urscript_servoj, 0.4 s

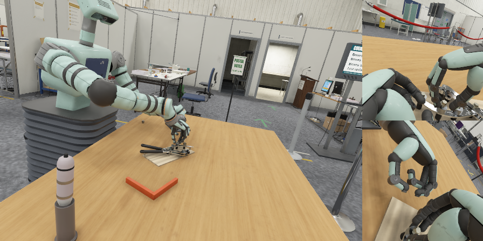R joints 79 40 -78 87 71 -53 50, 578 -32 48, -1 -1 -100, 79 62 -2, 13, tips 13 27 105, 20 52 105, 5 52 105. L joints 38 12 -9 76 87 -67 31, 574 16 55, -22 -84 -50, -97 26 0, 5, tips 15 -27 90, 15 -52 92, 5 -36 62. Torso joints 205. Base. Camera 739 -945 449, -16 94 -30, 97 21 14
servoj([1.3782, 0.6945, -1.3631, 1.5101, 1.2446, -0.9306, 0.8781]) # right
rq_move(213) # right
set_thumb([0.013, 0.027, 0.105]) # right
set_index([0.020, 0.052, 0.105]) # right
set_middle([0.005, 0.052, 0.105]) # right
servoj([0.6683, 0.2030, -0.1577, 1.3272, 1.5200, -1.1652, 0.5325]) # left
rq_move(240) # left
set_thumb([0.015, -0.027, 0.090]) # left
set_index([0.015, -0.052, 0.092]) # left
set_middle([0.005, -0.036, 0.062]) # left
set_torso([0.205])
set_base([0.000, 0.000, 0.0000])

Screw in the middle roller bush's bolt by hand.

servoj([1.3435, 0.6074, -1.2135, 1.1706, 2.0449, -1.0562, -0.4732]) # right
set_thumb([0.013, 0.026, 0.105]) # right
set_index([0.020, 0.053, 0.106]) # right
rq_move(242) # left
set_middle([0.005, -0.037, 0.062]) # left
set_base([0.000, 0.000, -0.0003])
